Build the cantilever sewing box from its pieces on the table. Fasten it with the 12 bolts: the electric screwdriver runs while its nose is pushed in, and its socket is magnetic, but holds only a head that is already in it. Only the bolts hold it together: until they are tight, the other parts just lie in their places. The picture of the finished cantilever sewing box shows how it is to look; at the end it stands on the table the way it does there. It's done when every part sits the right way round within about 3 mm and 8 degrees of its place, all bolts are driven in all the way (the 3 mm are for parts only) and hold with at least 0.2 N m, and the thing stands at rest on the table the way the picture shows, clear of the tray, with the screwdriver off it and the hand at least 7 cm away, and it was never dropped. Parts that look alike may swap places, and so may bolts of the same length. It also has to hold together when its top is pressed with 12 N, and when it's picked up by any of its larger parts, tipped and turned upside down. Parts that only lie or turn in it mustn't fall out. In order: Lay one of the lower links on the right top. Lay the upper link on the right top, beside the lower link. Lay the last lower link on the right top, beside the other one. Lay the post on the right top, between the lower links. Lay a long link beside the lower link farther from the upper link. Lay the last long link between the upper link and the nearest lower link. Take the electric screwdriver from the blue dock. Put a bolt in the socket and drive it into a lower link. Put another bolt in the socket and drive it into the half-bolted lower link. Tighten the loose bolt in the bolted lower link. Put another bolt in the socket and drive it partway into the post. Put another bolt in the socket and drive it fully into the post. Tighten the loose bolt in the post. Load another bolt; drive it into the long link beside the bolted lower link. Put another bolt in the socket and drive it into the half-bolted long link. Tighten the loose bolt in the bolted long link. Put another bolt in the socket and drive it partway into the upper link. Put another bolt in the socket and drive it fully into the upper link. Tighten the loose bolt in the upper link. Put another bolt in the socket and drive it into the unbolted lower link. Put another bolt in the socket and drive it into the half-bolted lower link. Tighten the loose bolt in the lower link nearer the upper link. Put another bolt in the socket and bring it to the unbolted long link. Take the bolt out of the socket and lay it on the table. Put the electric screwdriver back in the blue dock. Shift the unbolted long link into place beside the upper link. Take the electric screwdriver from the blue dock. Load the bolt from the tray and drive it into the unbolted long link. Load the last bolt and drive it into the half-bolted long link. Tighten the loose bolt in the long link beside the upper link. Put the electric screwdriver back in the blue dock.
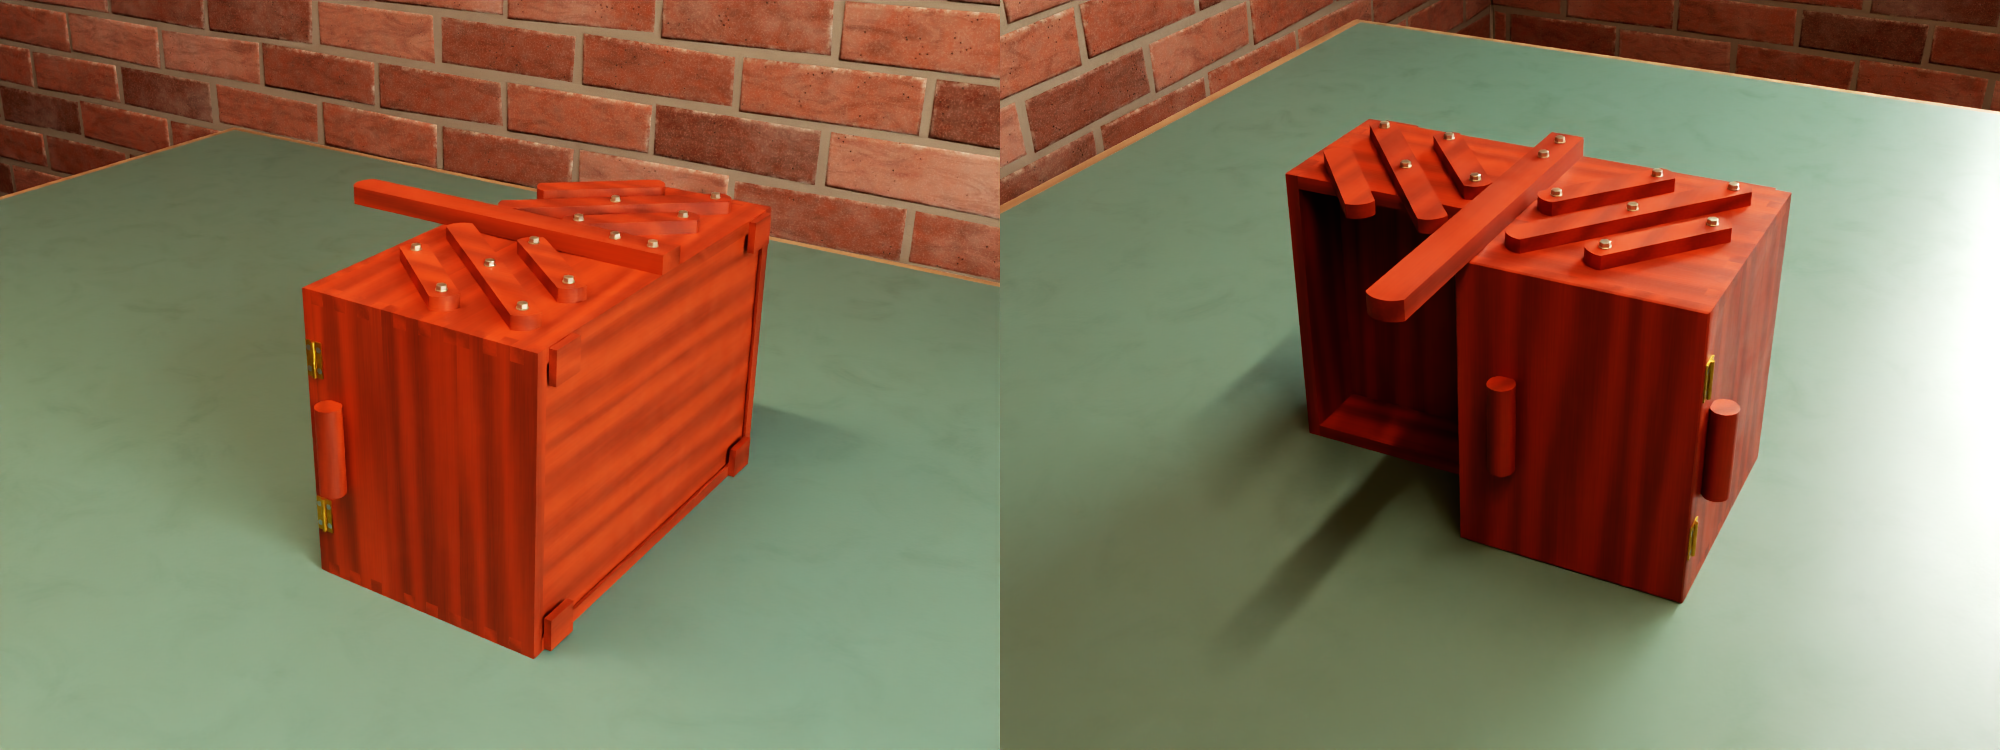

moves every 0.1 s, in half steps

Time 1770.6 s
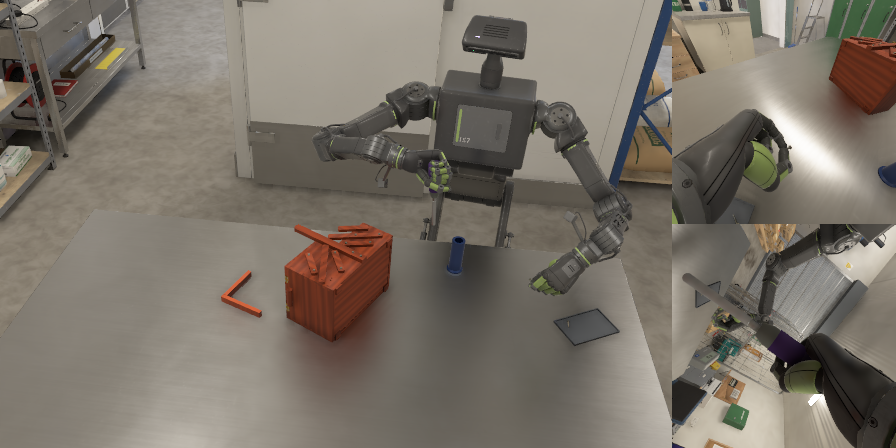C537 R571739616545509411589501545000t536563603i520537569m505536568r490532563l478537554e496761707 L633801592453582534556497583000t518459606i519447607m507455563r490457556l478458551e705786657

R448476553498500507500 L511496504480474470500
R450474552499500508500r499510489 L511500504481474471500
R451476548501500507500 L508510504484478474500
R458478543499500506500 L505524503488484479500
R467482535 L503530503493490488500
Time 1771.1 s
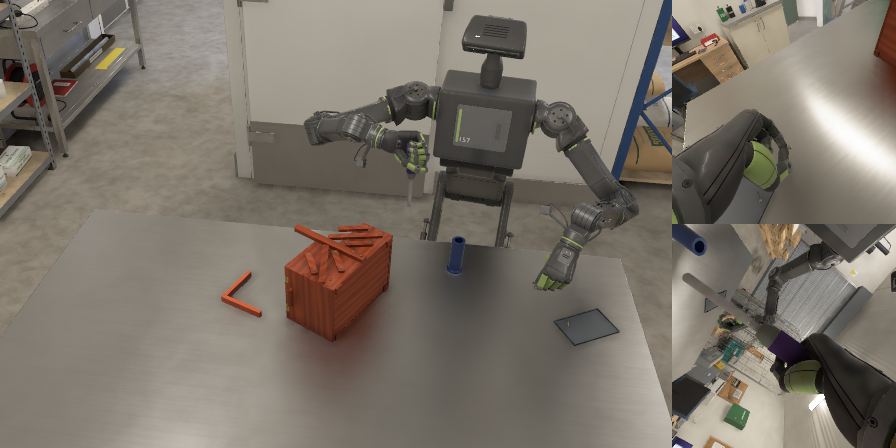C537 R558733629544511411589507544000t536563603i520537569m505536568r490532563l478538554e489756721 L636804591471595512537500593000t518459606i519447607m507455563r490457556l478458551e710785659

R476486528500498503500r500510489 L503528503
R486490517 L501518502
R494494508501500502500 L501508502
Rm501508491
hold
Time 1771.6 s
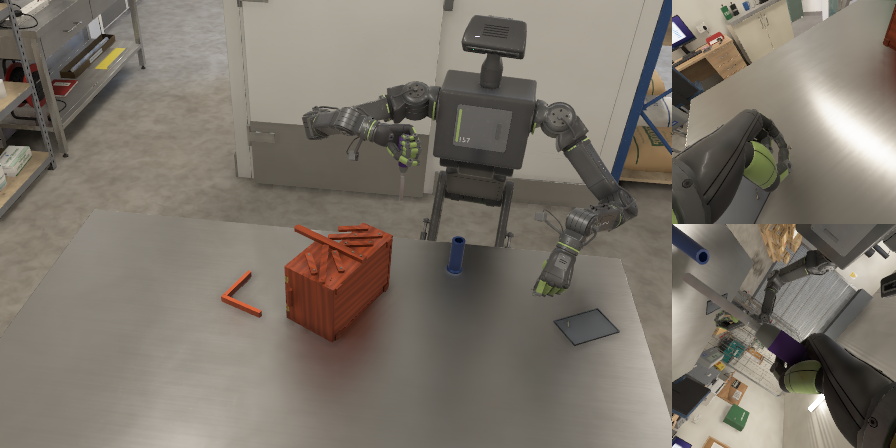C537 R554731633544511411589508545000t536563603i520537569m505536568r491532563l478538554e488755725 L636808591472596510535500594000t518459606i519447607m507455563r490457556l478458551e710787660

hold
hold
Rm500508491
hold
hold
hold
hold
Rl501499500
hold
Rr499510489
Rm499508491
hold
hold
Rl500501500
hold
hold
Rm500508491
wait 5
Rm501508491
hold
hold
Lt500489494
Rl499500500
hold
Rm500508491 Li503512492
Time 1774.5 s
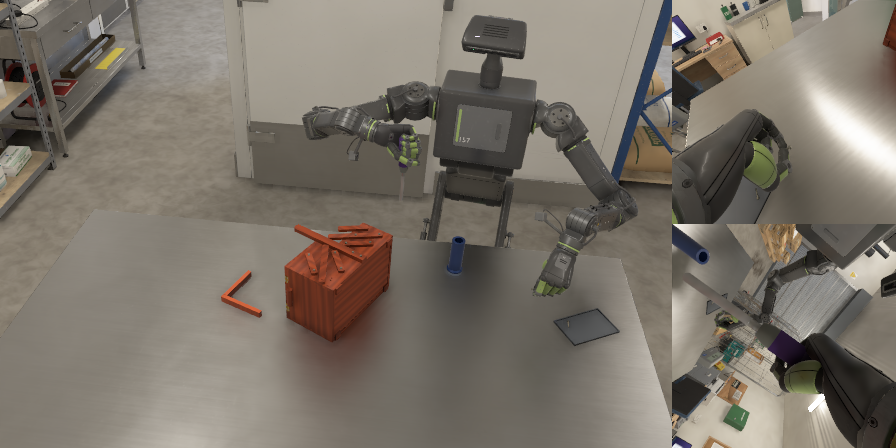C537 R554731633544511411589508545000t536563603i520537569m506536568r491532563l478538554e488755725 L636808591472596510535500594000t517459606i519447608m507455563r490457556l478458551e710787660

L503500503
Rl501500500 L504512507500498500500
L504530515500496500500
L505550525500492500500
L506564529500490500500
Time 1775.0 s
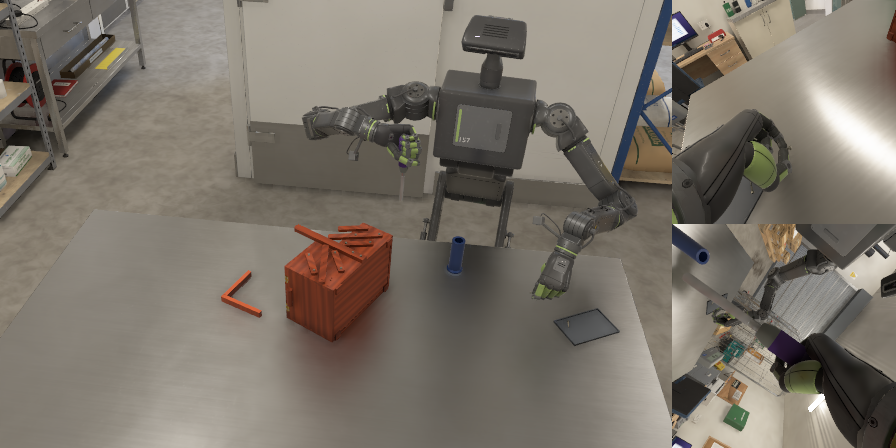C537 R554731633544511411589508545000t536563603i520537569m506536568r491532563l478538554e488755725 L637815594472596509532500595000t517459606i519447608m507455563r490457556l478458551e711790664

L507572528500492500500
L508568522500492500500
L504554515
Rm499508491 L501538507
L501526502
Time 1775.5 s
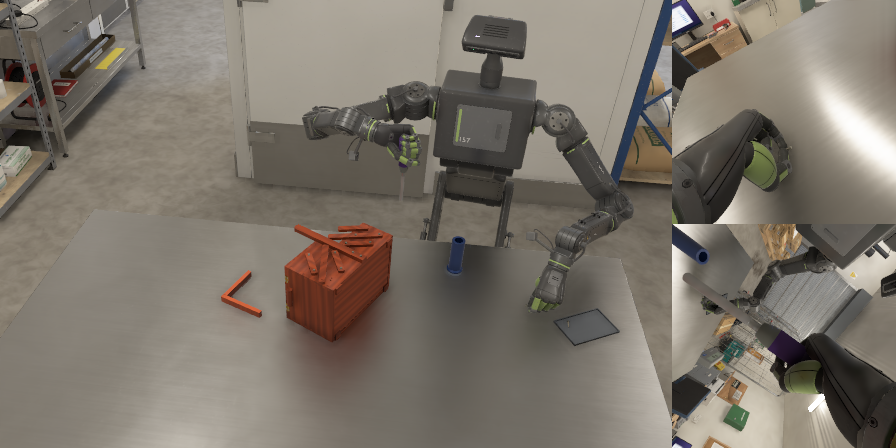C537 R554731633544511411589508545000t536563603i520537569m506536568r491532563l478538554e488755725 L638831599472596508527500596000t517459606i519447608m507455563r490457556l478458551e713795672

L501520502t501492495i502508494
L501510502t500498499i500503499
L501502502t500501500i500499500
Rm500508491 Lt500504500i499496500
Lt500505500i499495500
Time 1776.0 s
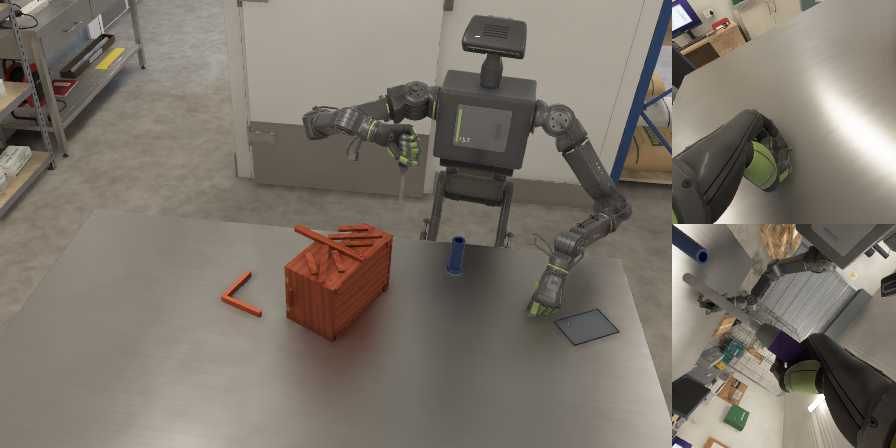C537 R554731633544511411589508545000t536563603i520537569m505536568r491532563l478538554e488755725 L638834599472596508527500596000t517460606i519446608m507455563r490457556l478458551e712796673

Lt500504500i499495500m500500502r500501502l500501501
Lm500501506r500503503l500501503
Li500499500m500502507r500504505l500501503
Lt501501500m500501507r500501506l501501505
Rm501508491 Lm500500505r500500505l500501504
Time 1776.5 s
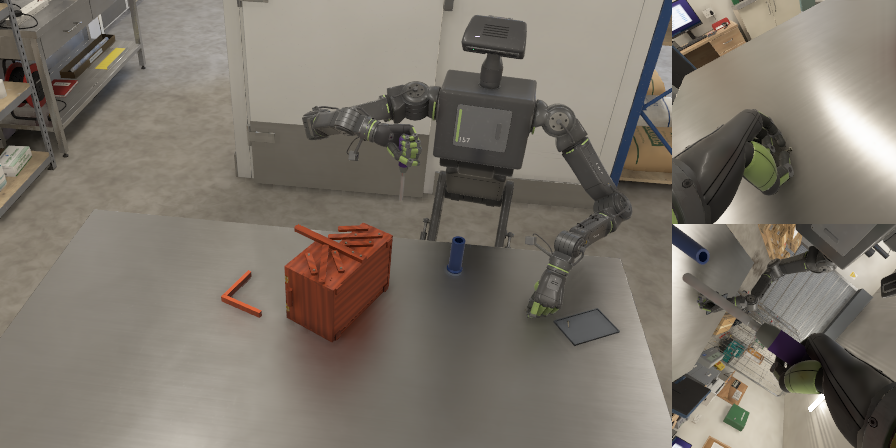C537 R554731633544511411589508545000t536563603i520537569m505536568r491532563l478538554e488755725 L638834599472596508527500596000t517464606i518441608m507457570r490460561l478460554e712796673

Rl500499500 Lr500500503l500500503
Rr498511489 Lm500500502r500500502l500500502
Lm500500502r500500502
hold
Ll500500501
Rm500508491l500501500 Lr500500501
Rr499510489
Ll501501501
hold
Rl501500500
Rr500511489
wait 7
Rm499508491r499510489
hold
hold
Rm500508491
hold
Rl499500500
hold
hold
hold
Rl501500500
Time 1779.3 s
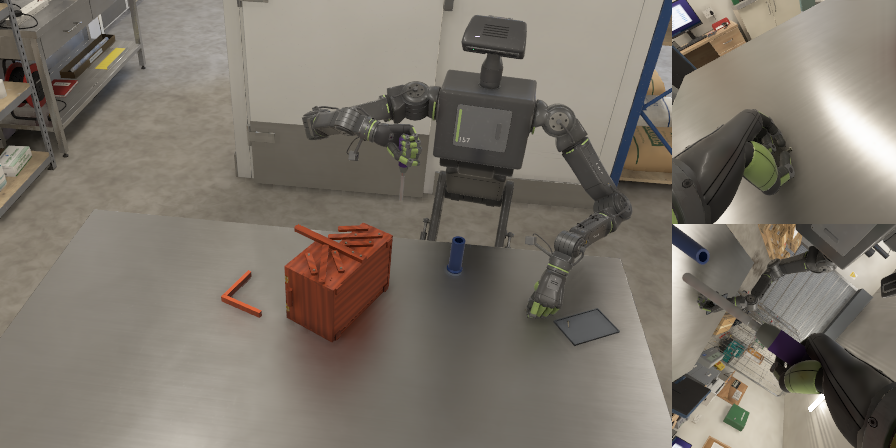C537 R554731633544511411589508545000t536563603i520537569m505536568r491533564l478538554e488755725 L638834599472596508527500596001t518465606i518441608m507457574r490460566l479461560e712796673

hold
hold
hold
hold
Rm501508491
hold
hold
hold
hold
Rm500508491
Rr498510488
hold
hold
hold
Rr499510489
hold
hold
hold
hold
Rr500510489
Rm499508491
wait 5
Rm500508491
hold
hold
hold
Rm501508491
hold
hold
Rr499510489
hold
hold
R508498504
R517498504501498502500
R531500506501494502500m500508490 L501494502
R544500506501492502500 L501488502
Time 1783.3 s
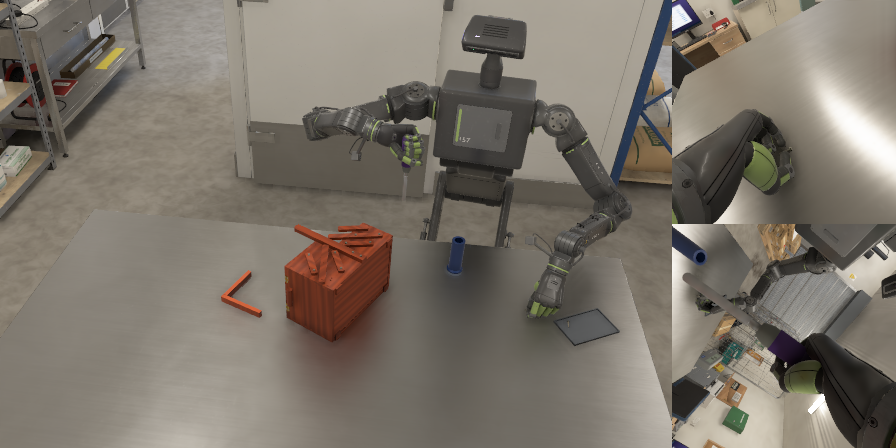C537 R557732634546511412588508547000t536563603i520537569m506536568r491533564l478538554e488756724 L638834599472596508527500596001t518465606i518441608m507457574r490460566l479461560e712796672

R553504505501490502500 L504472502499500498500
R560510507501490502500 L508452504
R562518509501488502500l499500500 L519430510497504497500
R560524507501488502500m499508491 L531416519496508493500
R558530507502488499500 L539406522497510490500
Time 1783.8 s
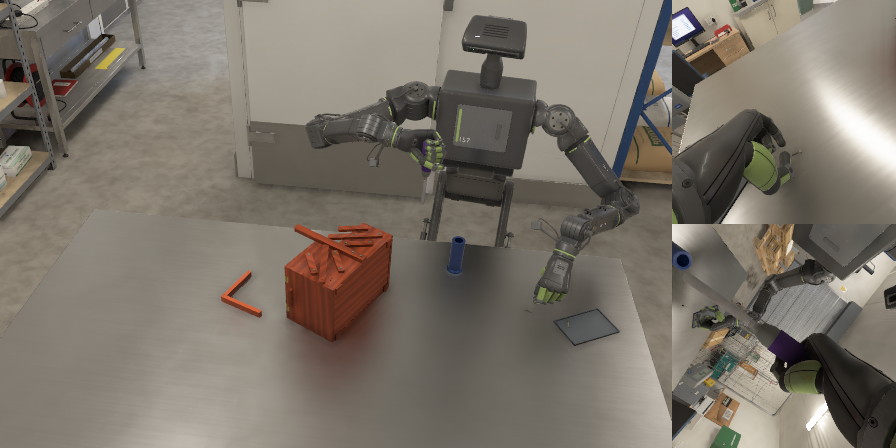C537 R573736635554512417583509555000t536563603i520537569m506536568r491533564l478537554e491758716 L642820601475597507530501596001t518465606i518441608m507457574r490460566l479461560e717790671

R555536507502488499500l501500500 L542404522497510490500e542442491
R552538506500488500500 L540404524497510490500
R552538506500488500500 L542404525497510490500
R552540509500488500500 L540406527497510490500
R552540509500488500500 L539406525497510490500
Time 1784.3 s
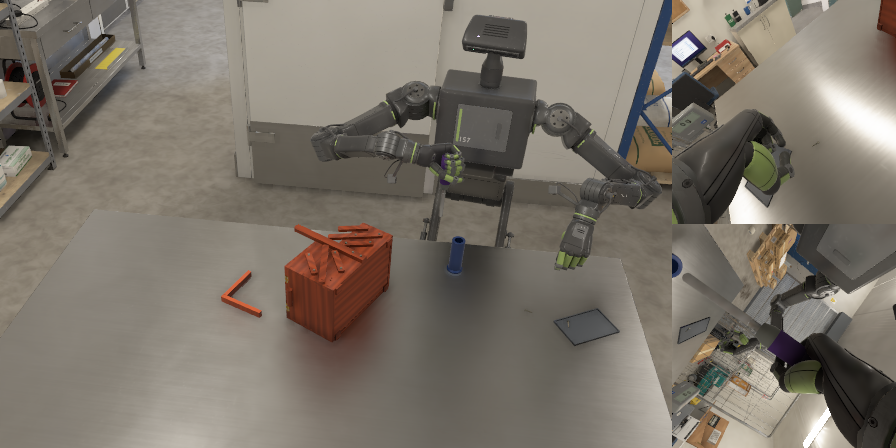C537 R588747636563512423576508564000t536563603i520537569m505536568r491533564l478538554e496765709 L654794607485599505538502592001t518465606i518441608m507457574r490460566l479461560e728775669

R549540506500490500500m500508491 L539406522497510490500
R544540506500490500500 L541404521497508490500
R531536506501492502500 L539404522497510490500
R518532506501496502500 L539404522497510490500
R508524504m501508491 L533412522496508493500
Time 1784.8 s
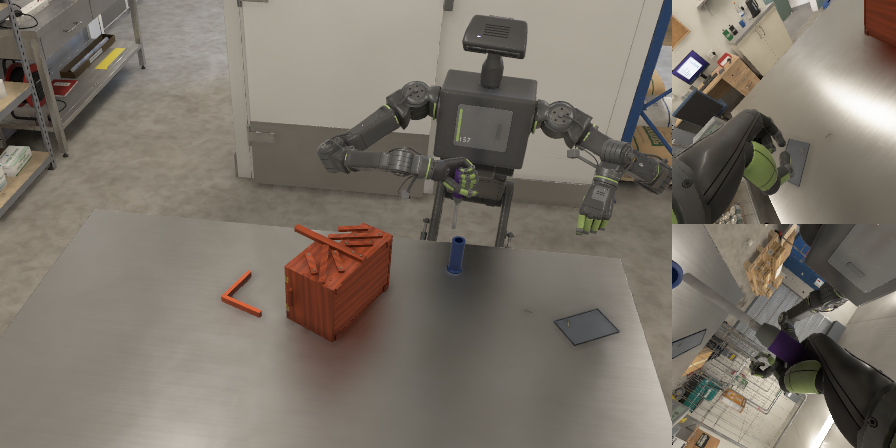C537 R598758637569511428571508570000t536563603i520537569m505536568r491533564l478538554e500771705 L665769612495600501546501589001t518465606i518441608m507457574r490460566l479461560e732762668

R503518503 L531420521496508493500
R500514503 L525436518498506494500
R498510504 L519454513499504496500
L509474508
L502488506500502497500
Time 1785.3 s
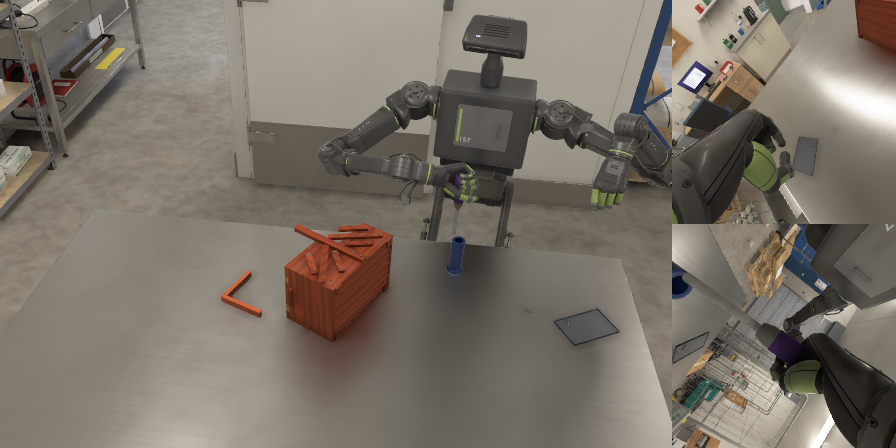C537 R599762637569511428571508570000t536563603i520537569m506536568r491533564l478538554e501773706 L671754615499600499550501586001t518465606i518441608m507457574r490460566l479461560e733756666

R498498501
L498498501500500500500
hold
Rm500508490
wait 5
Rm499508491
hold
hold
hold
hold
Rm500508491
Rl500500501
hold
hold
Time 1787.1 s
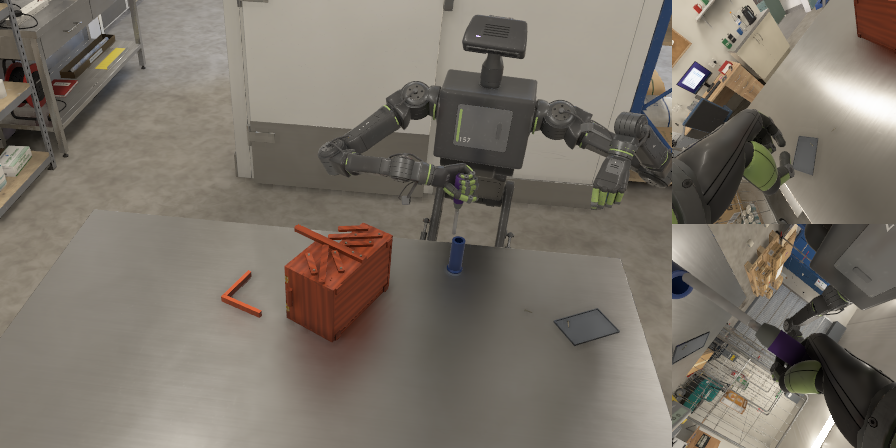C537 R599762637569511428571508570000t536563603i520537569m506536568r491533564l478538555e501773706 L671754615500600500551500586001t518465606i518441608m507457574r490460566l479461560e733756666

hold
hold
Ri502507488m501508491
Rl500500499
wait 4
Ri501507489
Rm500508491
Rr498510489
hold
hold
R503498500
R507498496
R511500491m499508491r499510489
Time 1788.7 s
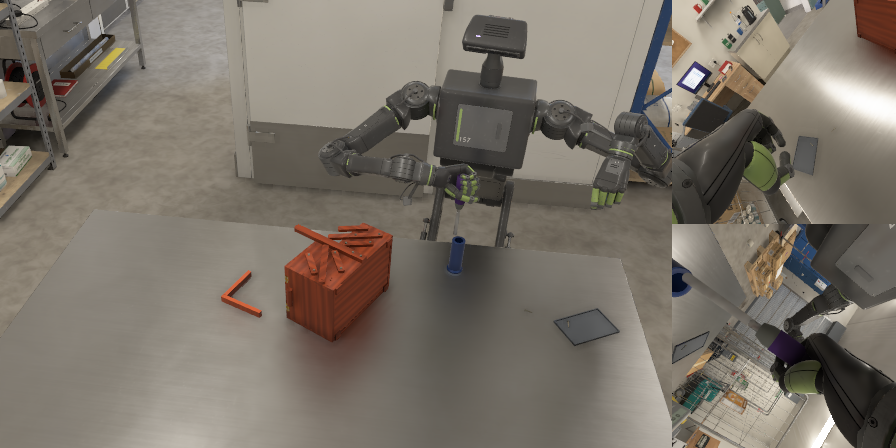C537 R600762636569511429571508570000t536563603i520537569m506536568r490532563l478537554e501773705 L671754615500600500551500586001t518465606i518441608m507457574r490460566l479461560e733756666

R513502487
R514508489
R512516493
R503528497r500511489
R498538501m500508491
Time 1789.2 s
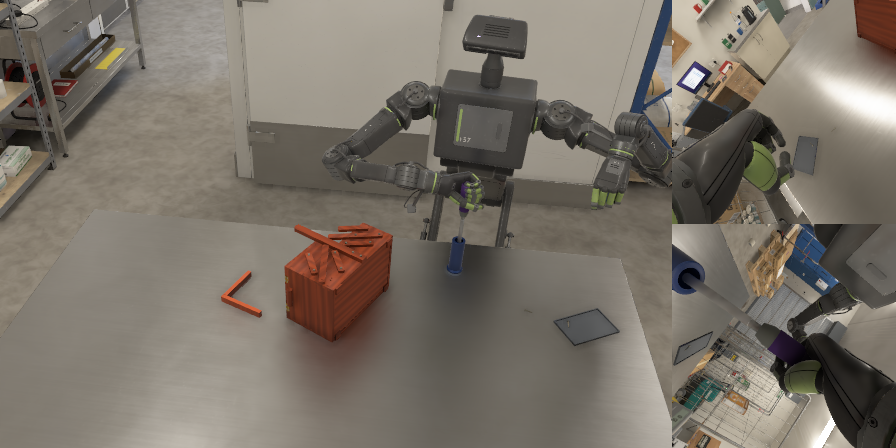C537 R603768633569511429571508570000t536563603i520537569m505536568r491533563l478537554e504776702 L672754615500600500551500586001t518465606i518441608m507457574r490460566l479461560e733756666

R497554503
R498566504
R500564503i501508489
R498552501m501508491
R498538501l501500501
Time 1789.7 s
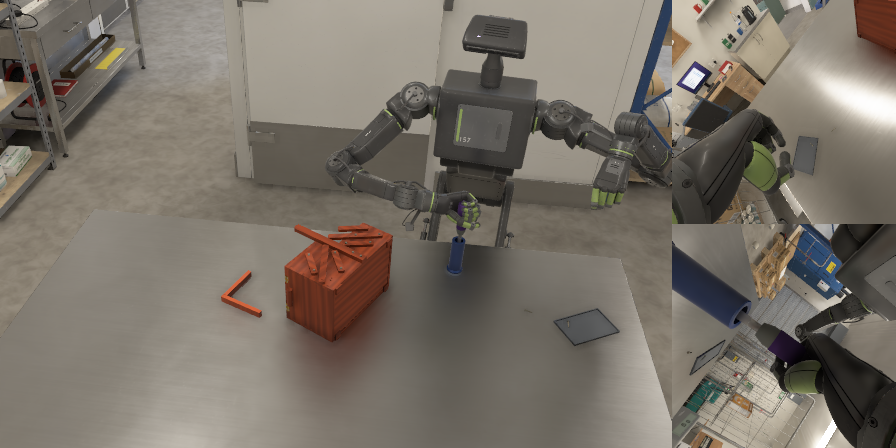C537 R603784633569511428571508570000t536563603i520537569m506536568r491533564l478538554e507784707 L672754615500600500551500586001t518465606i518441608m507457574r490460566l479461560e733756666

R500526503
R498512504500498503500
hold
R498496501501500502500r499510489
hold
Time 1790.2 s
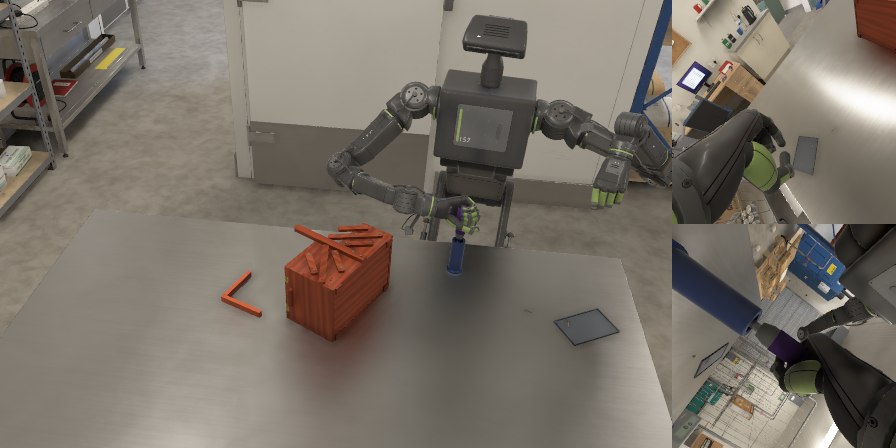C537 R603787633569512429571509570000t536563603i520537569m506536568r491533564l479537555e507786708 L672754615500600500551500586001t518465606i518441608m507457574r490460566l479461560e733756666

Rm500508490
Rl500500499
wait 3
Rm499508491
hold
R498498504500500500500
hold
Rl500501500
R498496501
hold
hold
Rm500508490
Rl500499501
hold
Rm501508491
hold
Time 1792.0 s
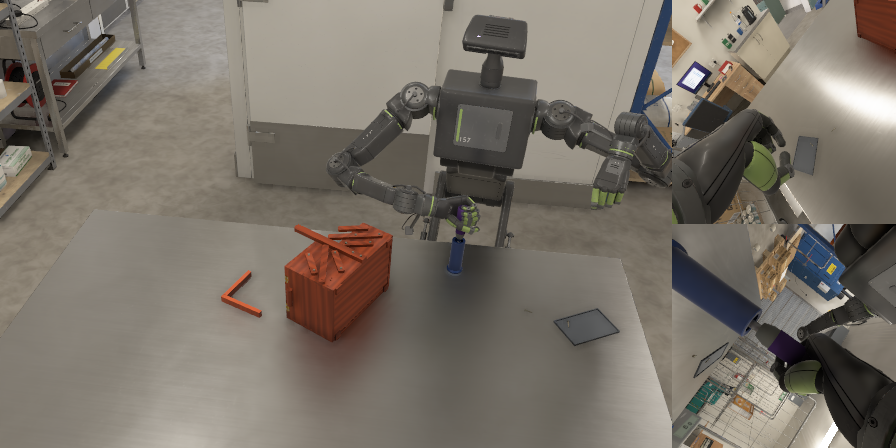C537 R603786633569511429571508570000t536563603i520537569m506536568r491533564l478537554e507786708 L672754615500600500551500586001t518465606i518441608m507457574r490460566l479461560e733756666

hold
hold
Rl500500499
hold
Rr498510488
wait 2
Rm500508490
Rr499510489
hold
R498500504l500501500
R497502503
R497504503
R497506503m499508491r500510489l501500500
